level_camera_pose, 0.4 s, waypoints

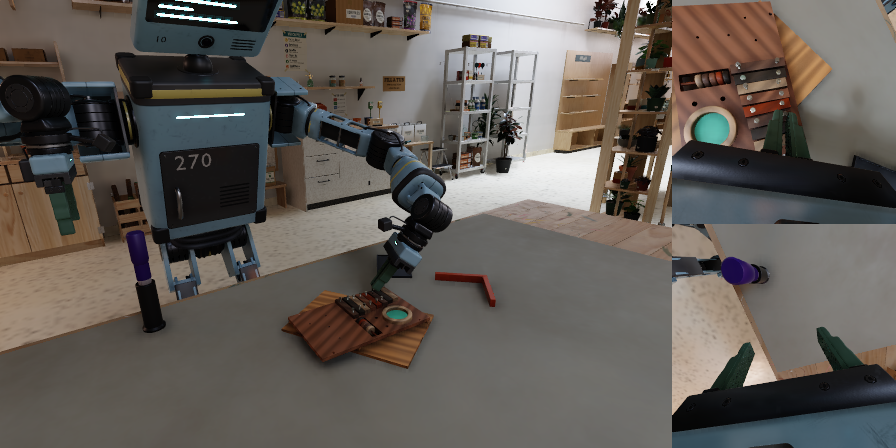R -485 190 644, 0 100 0, 49 0 -87, 85. L 84 418 804, -59 80 -5, -9 0 100, 6. Base. Camera 472, -1 31 95, 100 3 0
R379548411500600500549500413085 L521604451441580495491500600006 B500500500

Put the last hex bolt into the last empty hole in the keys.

L521605451441581495491500600000
